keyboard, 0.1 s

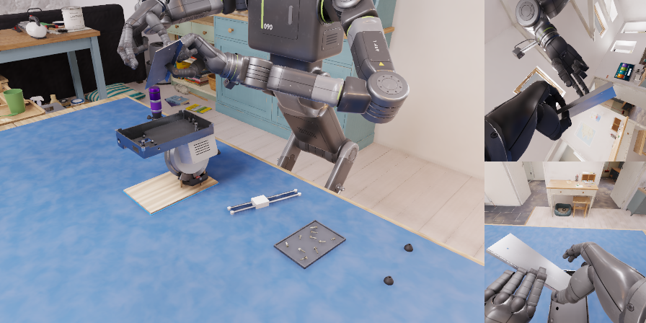R -210 236 921, 35 83 -43, -87 11 -49, 74, tips 15 2 124, 24 91 126, 6 91 125, -10 41 66, -21 39 59. L -176 240 873, -81 21 -55, 46 81 -37, 0, tips 18 -41 106, 19 -52 107, 7 -45 62, -10 -43 56, -22 -42 51. Base. Camera 621, 0 49 87, 100 0 0

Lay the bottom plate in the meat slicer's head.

R> d1 f3 s1 q1 l1 x1
